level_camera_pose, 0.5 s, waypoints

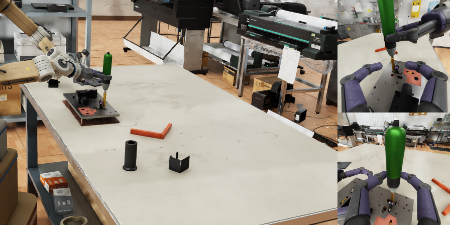R -214 517 1885, 67 25 70, 72 2 -69, 27, tips 0 -22 145, 0 21 146. L -261 563 1926, 70 17 -69, -70 0 -71, 47, tips 0 32 130, 0 -32 130. Base. Camera 1457, 3 33 94, 100 -8 0
R446629721567525570572502431027t500500500i500500500 L435641732570517431430500429047t500500500i500500500 B500500500

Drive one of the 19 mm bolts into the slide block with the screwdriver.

R446630721567525570572502431012t500528487i500460478
